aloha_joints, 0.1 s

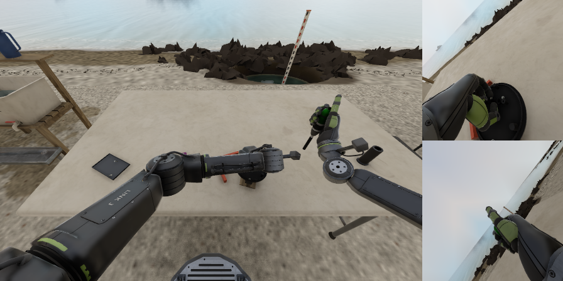R joints 27 72 -47 114 124 48 28, 552 -345 302, 81 54 20, 51 -84 22, 0, tips 68 94 80, 22 47 83, 6 36 71, -12 35 71, -28 43 74. L joints 66 -16 -87 68 24 -91 92, 488 -171 55, 7 2 -100, -98 -17 -7, 6, tips 17 -32 107, 18 -62 108, 7 -43 74, -10 -40 66, -21 -39 60. Torso joints 381. Base. Head 0 45. Camera 104 -4 592, 71 0 -71, 0 -100 0
[1.146, -0.273, -1.527, 1.180, 0.415, -1.591, 1.612, 0.06, 0.017, -0.032, 0.107, 0.018, -0.062, 0.108, 0.007, -0.043, 0.074, -0.010, -0.040, 0.066, -0.021, -0.039, 0.060, 0.468, 1.263, -0.817, 1.982, 2.156, 0.842, 0.496, 0.00, 0.068, 0.094, 0.080, 0.022, 0.047, 0.083, 0.006, 0.036, 0.071, -0.012, 0.035, 0.071, -0.028, 0.043, 0.074, 0.381, 0.000, 0.000, 0.000, 0.001, 0.786]

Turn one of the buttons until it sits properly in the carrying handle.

[1.146, -0.272, -1.527, 1.181, 0.415, -1.591, 1.612, 0.04, 0.017, -0.034, 0.107, 0.018, -0.059, 0.108, 0.006, -0.044, 0.074, -0.010, -0.040, 0.066, -0.021, -0.039, 0.060, 0.470, 1.265, -0.817, 1.984, 2.162, 0.840, 0.491, 0.00, 0.064, 0.096, 0.080, 0.022, 0.047, 0.081, 0.005, 0.038, 0.070, -0.012, 0.036, 0.068, -0.028, 0.043, 0.072, 0.381, 0.000, 0.000, 0.000, 0.001, 0.786]
